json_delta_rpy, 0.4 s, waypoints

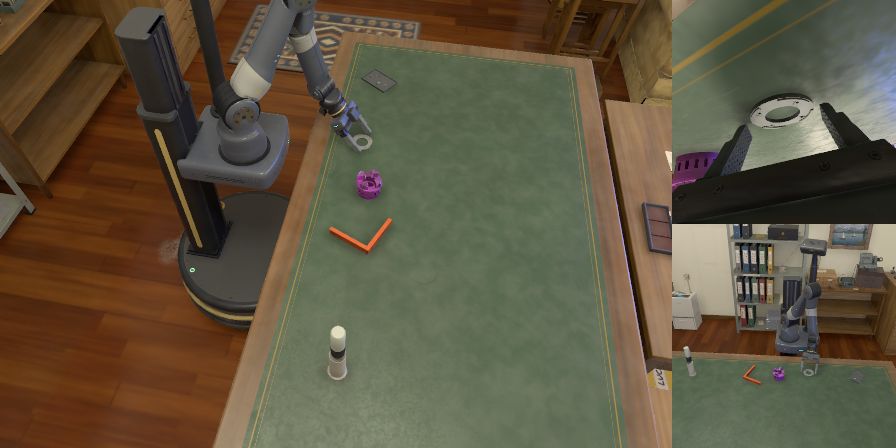R 413 142 19, 63 -13 -77, 20 98 0, 84. Base. Camera 552 -1080 1205, -11 58 -80, 98 19 0

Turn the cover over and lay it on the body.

{"arm": {"position": {"x": 0.1, "y": 0.0, "z": -3.5}}}
